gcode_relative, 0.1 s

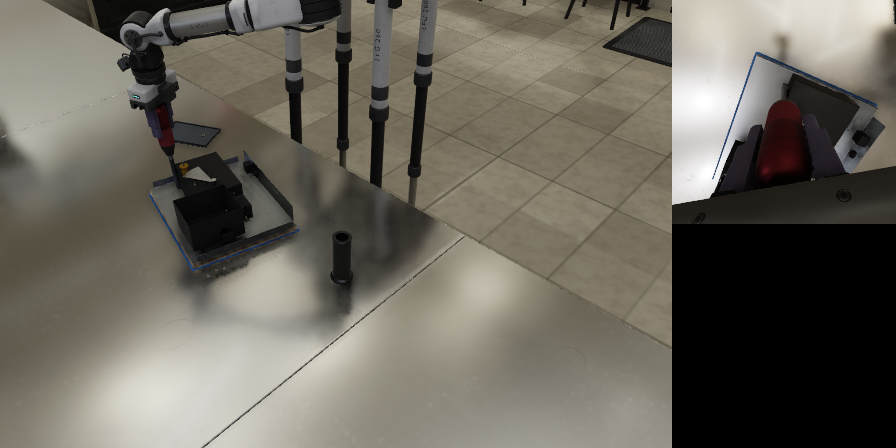R 698 -66 189, -2 0 -100, -98 -21 2, 35. Base. Camera 1401 910 856, -63 -44 -64, -58 82 0

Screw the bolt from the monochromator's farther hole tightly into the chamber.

G91 G1 X0.0 Y0.0 Z0.0 A0.0 B0.0 C0.0 S25.2
